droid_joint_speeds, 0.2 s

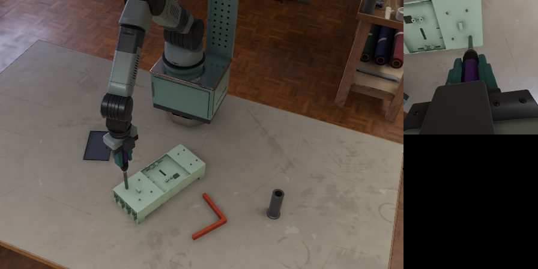R joints 5 38 9 96 -8 46 -62, 510 -16 223, -1 -1 -100, 94 -34 0, 27. Camera 1345 531 1347, -66 -23 -72, -37 93 4

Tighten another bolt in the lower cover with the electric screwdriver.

[0.00, 0.00, 0.01, -0.01, -0.01, 0.00, -0.02, 1.00]
